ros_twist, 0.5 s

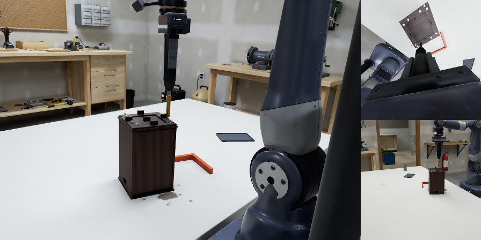R 426 -43 356, -1 0 -100, 85 -53 -1, 33. Base. Camera -120 509 436, 64 -71 -29, -73 -68 6

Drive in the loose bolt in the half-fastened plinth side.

twist: {linear: {x: -0.001, y: 0.001, z: -0.010}, angular: {x: 0.00, y: 0.00, z: 0.00}}
gripper: {position: 0.000}
cmd_vel: {linear: {x: 0.000, y: 0.000}, angular: {z: 0.000}}
